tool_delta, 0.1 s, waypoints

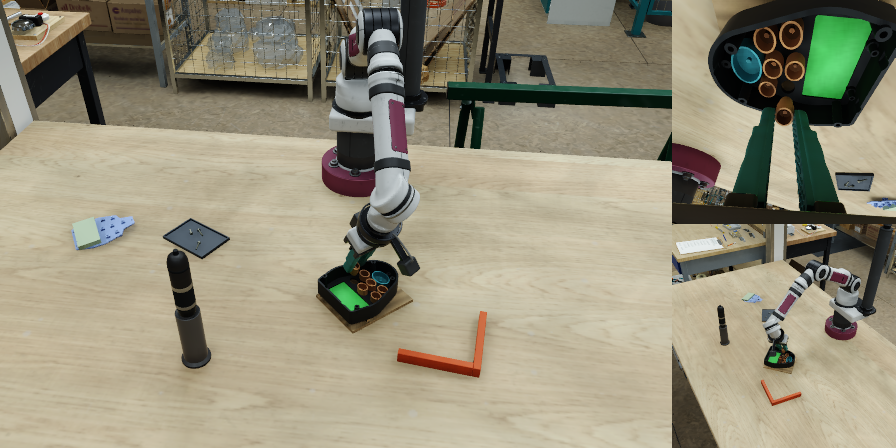R 31 731 864, -21 87 44, -84 7 -55, 16. Camera 795, 0 60 80, 100 0 0

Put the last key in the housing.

R506501510501500500484
